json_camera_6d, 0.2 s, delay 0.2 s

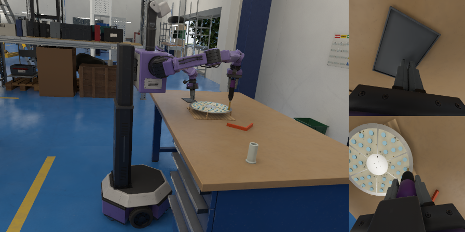R 398 -203 1799, -6 89 45, 100 9 -3, 35. L 157 -159 2234, 2 99 15, 81 -11 57, 6. Base. Camera 523, 8 -95 -29
{"right": {"position": [0.398, -0.203, 1.799], "rotation": [0.067, -0.448, 0.892, 0.996, 0.086, -0.032], "gripper": 0.035}, "left": {"position": [0.157, -0.159, 2.234], "rotation": [-0.579, -0.112, 0.807, 0.815, -0.106, 0.570], "gripper": 0.006}, "base": [0.000, 0.000, 0.000]}

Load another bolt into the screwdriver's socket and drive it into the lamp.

{"right": {"position": [0.401, -0.223, 1.793], "rotation": [0.070, -0.448, 0.891, 0.995, 0.093, -0.031], "gripper": 0.000}, "left": {"position": [0.156, -0.158, 2.231], "rotation": [-0.579, -0.113, 0.807, 0.815, -0.105, 0.570], "gripper": 0.008}, "base": [0.000, 0.000, 0.000]}
